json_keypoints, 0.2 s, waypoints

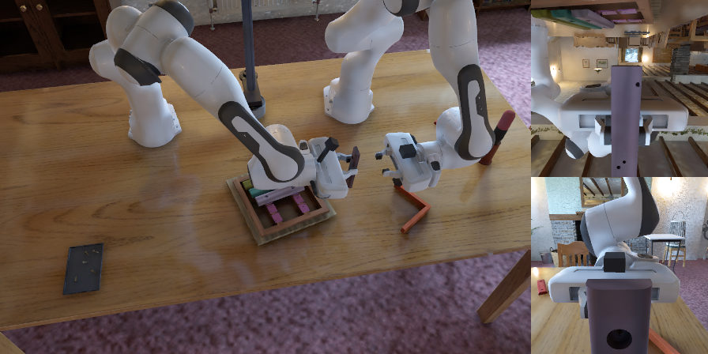R 480 211 194, 1 100 -2, 100 -1 0, 31. L 473 314 171, 0 -100 -3, 100 0 -1, 50. Camera 1261 -161 1137, -63 11 -77, 16 99 0
{"right": {"points": [479.2, 90.9, 195.6, 454.5, 211.0, 193.7, 505.4, 210.7, 193.6]}, "left": {"points": [473.2, 433.8, 174.2, 508.2, 313.9, 170.5, 438.4, 313.8, 171.4]}}

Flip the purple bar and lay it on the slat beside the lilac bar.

{"right": {"points": [480.3, 72.2, 202.4, 455.1, 190.9, 188.9, 500.6, 191.8, 188.7]}, "left": {"points": [456.7, 478.3, 199.8, 491.3, 359.5, 182.5, 421.5, 359.2, 185.9]}}
